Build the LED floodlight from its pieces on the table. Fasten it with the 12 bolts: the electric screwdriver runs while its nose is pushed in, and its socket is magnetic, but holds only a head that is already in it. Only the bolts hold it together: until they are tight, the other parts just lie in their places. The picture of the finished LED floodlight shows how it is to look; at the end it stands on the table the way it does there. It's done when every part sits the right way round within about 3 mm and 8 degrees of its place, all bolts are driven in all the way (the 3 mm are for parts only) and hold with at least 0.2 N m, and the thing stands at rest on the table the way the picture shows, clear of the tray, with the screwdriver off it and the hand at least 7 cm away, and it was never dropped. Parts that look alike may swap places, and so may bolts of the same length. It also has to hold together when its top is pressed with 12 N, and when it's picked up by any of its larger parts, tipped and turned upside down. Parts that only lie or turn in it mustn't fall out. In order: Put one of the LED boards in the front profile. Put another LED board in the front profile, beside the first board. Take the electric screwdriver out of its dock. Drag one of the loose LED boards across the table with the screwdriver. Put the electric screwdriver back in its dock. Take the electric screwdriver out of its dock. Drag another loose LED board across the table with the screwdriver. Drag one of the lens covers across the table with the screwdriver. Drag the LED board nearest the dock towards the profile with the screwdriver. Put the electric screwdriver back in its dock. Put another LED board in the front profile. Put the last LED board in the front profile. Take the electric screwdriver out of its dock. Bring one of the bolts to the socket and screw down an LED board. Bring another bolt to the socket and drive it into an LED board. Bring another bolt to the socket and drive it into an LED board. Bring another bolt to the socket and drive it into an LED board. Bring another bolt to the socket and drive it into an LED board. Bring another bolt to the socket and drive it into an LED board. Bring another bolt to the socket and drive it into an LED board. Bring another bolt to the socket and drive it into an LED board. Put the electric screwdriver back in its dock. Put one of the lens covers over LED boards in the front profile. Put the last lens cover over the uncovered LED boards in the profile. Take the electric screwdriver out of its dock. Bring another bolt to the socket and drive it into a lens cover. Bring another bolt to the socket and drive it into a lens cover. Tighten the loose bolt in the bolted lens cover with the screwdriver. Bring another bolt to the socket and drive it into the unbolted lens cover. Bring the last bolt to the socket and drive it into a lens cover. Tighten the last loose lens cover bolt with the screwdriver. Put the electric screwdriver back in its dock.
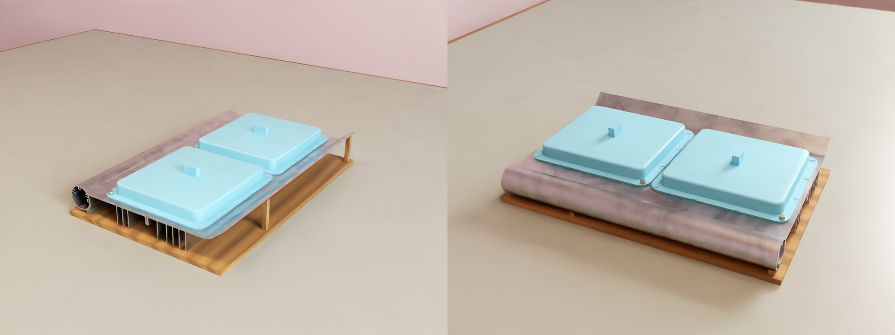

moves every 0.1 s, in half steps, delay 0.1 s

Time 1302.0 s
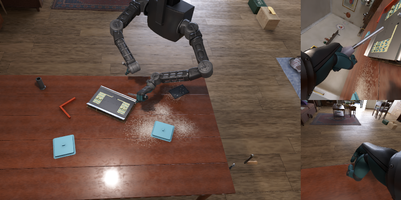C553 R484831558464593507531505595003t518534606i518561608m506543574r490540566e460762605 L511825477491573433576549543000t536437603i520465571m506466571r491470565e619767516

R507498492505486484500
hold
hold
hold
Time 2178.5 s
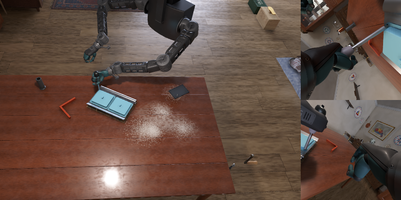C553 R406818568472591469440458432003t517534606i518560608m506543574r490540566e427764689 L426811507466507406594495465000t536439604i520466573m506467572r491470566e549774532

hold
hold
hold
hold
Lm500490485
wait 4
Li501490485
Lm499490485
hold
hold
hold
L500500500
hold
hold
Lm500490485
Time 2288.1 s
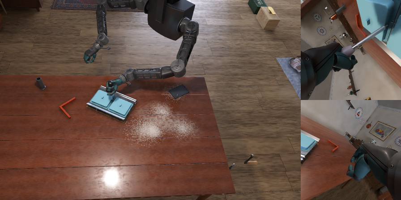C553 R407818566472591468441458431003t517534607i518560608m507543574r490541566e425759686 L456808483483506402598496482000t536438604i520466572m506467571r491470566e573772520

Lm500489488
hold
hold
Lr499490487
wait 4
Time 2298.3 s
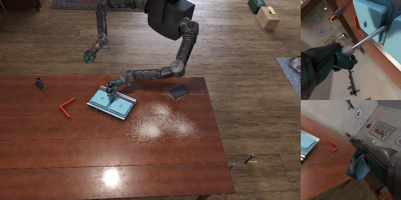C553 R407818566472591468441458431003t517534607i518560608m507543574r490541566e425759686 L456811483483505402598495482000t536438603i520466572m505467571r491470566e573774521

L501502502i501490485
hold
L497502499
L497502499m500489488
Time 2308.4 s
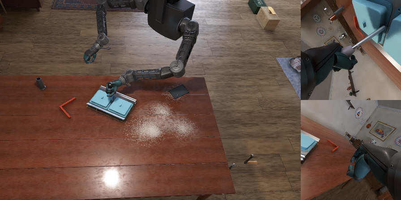C553 R407818566472591468441458431003t517534607i518560608m507543574r490541566e425759686 L455812483482506402598495482000t536438603i520466572m506467571r491470566e572774521

hold
L500500500m499489488
L502500504r500490486
L503500505
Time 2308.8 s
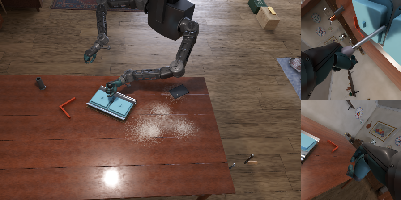C553 R407818566472591468441458431003t517534607i518560608m507543574r490541566e425759686 L455812483482507402598494482000t536438603i520466572m505467571r491470566e572774521

L503500505
L503500505m500489488
L503500505
hold
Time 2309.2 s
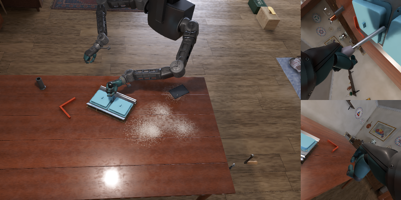C553 R407818566472591468441458431003t517534607i518560608m507543574r490541566e425759686 L456812483483505402598495482000t536438603i520466572m505467571r491470565e573775521

L502500504
hold
hold
L498500501
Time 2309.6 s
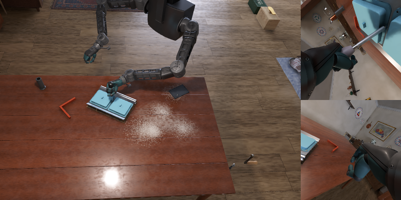C553 R407818566472591468441458431003t517534607i518560608m507543574r490541566e425759686 L456812484483505402598495482000t536438603i520466572m505467571r491470565e573775521

L497500499r499490486
L496500497
L496500497
hold
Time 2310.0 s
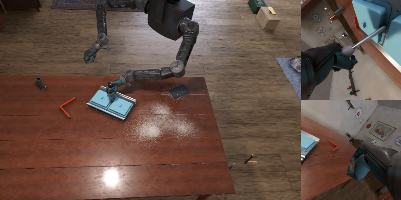C553 R407818566472591468441458431003t517534607i518560608m507543574r490541566e425759686 L456812483483505402598495482000t536438603i520466572m505467571r491470565e573775521

Lm501489488
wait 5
Lm500489488
hold
hold
Li501490485
hold
Lm499489489r499490487
hold
L500502500
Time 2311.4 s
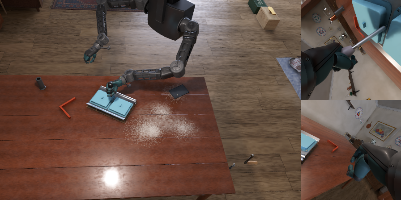C553 R407818566472591468441458431003t517534607i518560608m507543574r490541566e425759686 L456812483483506402598495482000t536438603i519466572m505467571r491470565e573775521

L502504499
L504506498i502490486
L504508498m500489488
L502510499
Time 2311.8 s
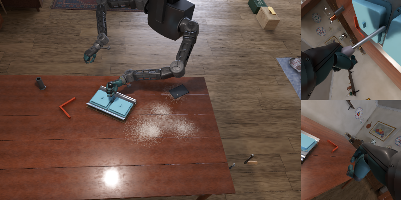C553 R407818566472591468441458431003t517534607i518560608m507543574r490541566e425759686 L456812483483506402598495482000t536438603i519466572m505467571r491470566e573775521

hold
hold
hold
Lm501489488
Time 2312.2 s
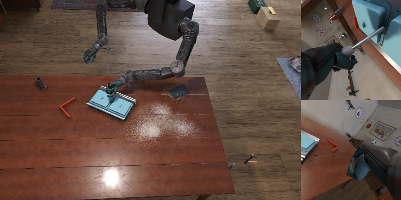C553 R407818566472591468441458431003t517534607i518560608m507543574r490541566e425759686 L456813483483507402598496482000t536438603i519466572m505467571r491470566e573775521

hold
L501508502
hold
hold
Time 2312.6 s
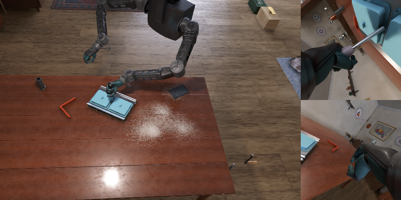C553 R407818566472591468441458431003t517534607i518560608m507543574r490541566e425759686 L456813483483507402598495482000t536438603i519466572m506467571r491470566e573775521

hold
hold
L502506504
L502504504
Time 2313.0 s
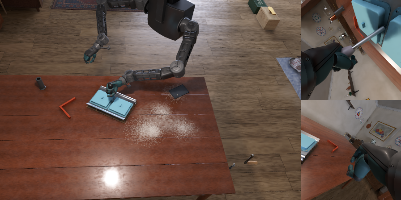C553 R407818566472591468441458431003t517534607i518560608m507543574r490541566e425759686 L456813483483507402598495482000t536438603i519466572m506467571r491470566e573775521

L501502502
L501500502
L501498502m500489489
hold
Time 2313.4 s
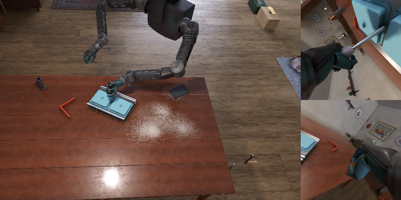C553 R407818566472591468441458431003t517534607i518560608m507543574r490541566e425759686 L456812483483506402598495482000t536438603i519466572m506467571r491470566e573775521

hold
hold
hold
hold
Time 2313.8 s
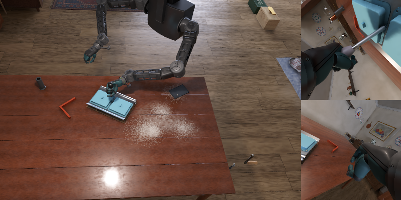C553 R407818566472591468441458431003t517534607i518560608m507543574r490541566e425759686 L456812483483506402598495482000t536438603i519466572m506467571r491470566e573775521

Lm499489488
hold
Lr500490486
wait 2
Lm500489488
hold
L499502498r499490486
L500506500
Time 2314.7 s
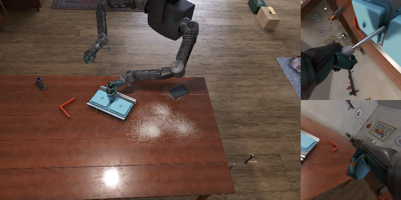C553 R407818566472591468441458431003t517534607i518560608m507543574r490541566e425759686 L456812483483506402598495482000t536438603i519466572m505467571r491470565e573775521

L500508500
L501508502
L501508502
L503508501
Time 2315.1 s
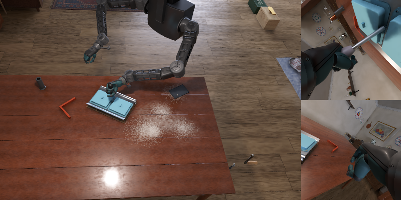C553 R407818566472591468441458431003t517534607i518560608m507543574r490541566e425759686 L456813483483506402598495482000t536438603i519466572m505467571r491470565e573775521

L503508501
Lm501489488
L501508502
hold
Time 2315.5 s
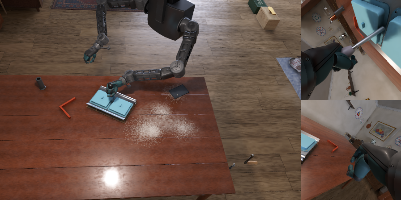C553 R407818566472591468441458431003t517534607i518560608m507543574r490541566e425759686 L456813483483507402598496482000t536438603i519466572m506467571r491470565e573776521

hold
hold
hold
L502508504
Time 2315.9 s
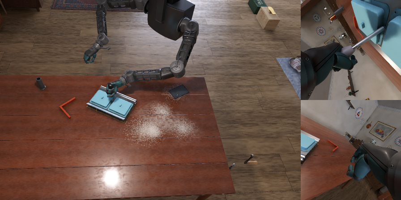C553 R407818566472591468441458431003t517534607i518560608m507543574r490541566e425759686 L456813483483507402598495482000t536438603i519466572m506467571r491470565e573776521

hold
Lm500489489
hold
hold
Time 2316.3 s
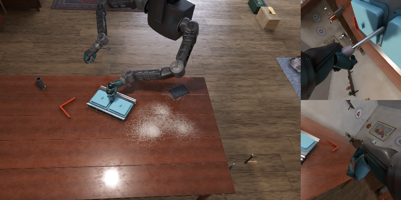C553 R407818566472591468441458431003t517534607i518560608m507543574r490541566e425759686 L456813483483507402598495482000t536438603i519466572m506467571r491470565e573776521

hold
hold
hold
hold
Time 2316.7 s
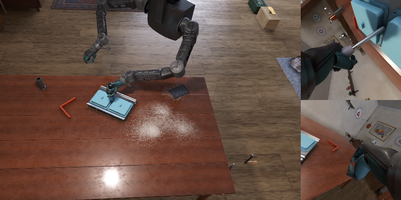C553 R407818566472591468441458431003t517534607i518560608m507543574r490541566e425759686 L456813483483506402598495482000t536438603i519466572m506467571r491470565e573776521

L501508502m499489488
hold
hold
Lr499490487
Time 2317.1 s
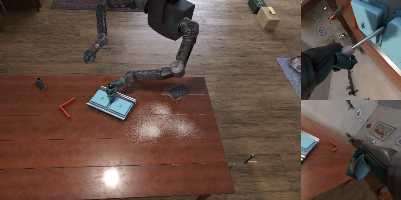C553 R407818566472591468441458431003t517534607i518560608m507543574r490541566e425759686 L456814483483507402598495483000t536438603i519466572m505467571r491470565e573776521

Lm500489489
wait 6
Lm501489489
hold
hold
hold
hold
Lm500489489
hold
hold
hold
hold
Lr500489487
hold
hold
hold
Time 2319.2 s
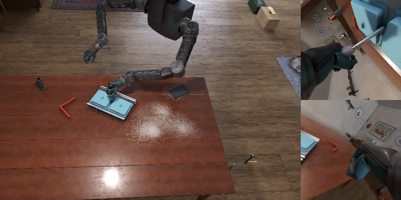C553 R407818566472591468441458431003t517534607i518560608m507543574r490541566e425759686 L456814483483507402598496482000t536438603i519466572m505467571r491470566e573776521

hold
hold
hold
hold
Lr499490487
Lm499489489
hold
hold
hold
hold
Lm500489488
hold
hold
hold
hold
Lm501489489
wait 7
Lm500489488
hold
hold
hold
hold
hold
hold
L501502502
L500492504
L500482504m499489489
L497472504
